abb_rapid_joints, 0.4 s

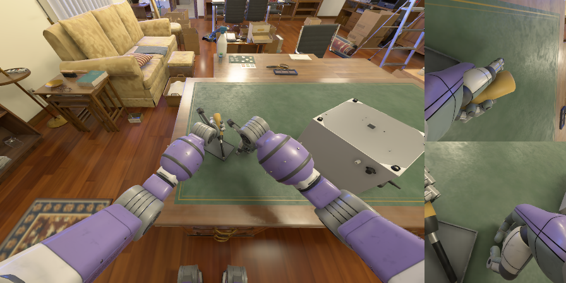R joints 58 24 -42 97 17 -94 90, 524 -121 12, -7 32 -94, 67 -69 -28, 2, tips 18 35 106, 18 59 108, 6 43 74, -10 40 66. L joints 58 1 -34 69 13 -40 144, 670 -67 65, 62 -78 -10, -38 -40 83, 0, tips 66 -95 79, 21 -32 77, 5 -27 63, -11 -27 54. Torso joints 419. Base. Head 0 51. Camera 167 0 534, 63 0 -78, 1 -100 0
T_ROB_R: MoveAbsJ [57.5,24.0,-42.4,96.9,17.4,-93.9,89.7], vmax, fine, tool0;
T_ROB_R: g_MoveTo 1.6;
T_ROB_R: Set_thumb [17.7,34.6,105.8];
T_ROB_R: Set_index [18.2,59.3,107.6];
T_ROB_R: Set_middle [6.4,43.0,74.1];
T_ROB_R: Set_ring [-9.9,40.3,66.0];
T_ROB_L: MoveAbsJ [57.9,0.8,-34.2,69.4,12.6,-40.2,143.6], vmax, fine, tool0;
T_ROB_L: g_MoveTo 0.0;
T_ROB_L: Set_thumb [66.1,-95.1,79.0];
T_ROB_L: Set_index [21.2,-31.8,77.1];
T_ROB_L: Set_middle [4.8,-27.5,62.5];
T_ROB_L: Set_ring [-11.1,-27.0,53.6];
Set_torso [418.5];
Set_base [0.0,0.0,0.0];
Set_head [0.4,51.1];

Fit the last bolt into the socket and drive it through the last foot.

T_ROB_R: MoveAbsJ [57.4,24.0,-42.5,96.7,17.3,-93.7,89.7], vmax, fine, tool0;
T_ROB_R: Set_thumb [17.7,35.4,105.9];
T_ROB_R: Set_index [18.1,59.1,107.5];
T_ROB_R: Set_middle [6.3,43.2,74.3];
T_ROB_R: Set_ring [-9.8,40.4,65.2];
T_ROB_L: MoveAbsJ [58.5,3.5,-36.3,68.4,22.2,-35.0,140.7], vmax, fine, tool0;
T_ROB_L: Set_thumb [64.2,-95.4,80.1];
T_ROB_L: Set_index [21.3,-31.5,72.6];
T_ROB_L: Set_middle [4.8,-29.1,61.2];
T_ROB_L: Set_ring [-11.2,-29.2,50.7];
Set_torso [419.5];
Set_base [-0.1,0.0,0.0];
